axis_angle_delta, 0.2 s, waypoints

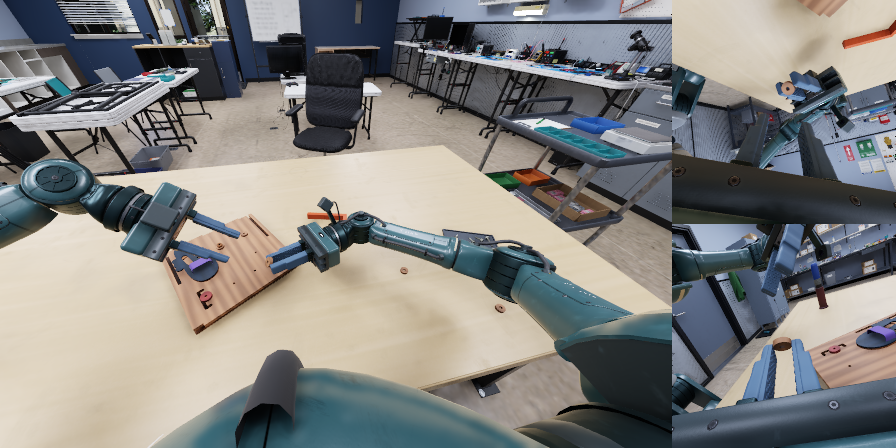R 412 43 136, -31 95 1, 94 31 -11, 19. L 407 111 209, -14 -81 -57, 80 -43 41, 34. Base. Head -12 42. Camera 111 -18 492, 73 -16 -67, -21 -98 0

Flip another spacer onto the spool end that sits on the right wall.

right position: -0.4 0.0 2.9; rotation: -0.03 0.99 0.15 30.8; gripper: 0.0
left position: 0.0 0.0 0.0; rotation: 0.72 0.24 0.66 0.9
base: 0.0 0.0 0.0
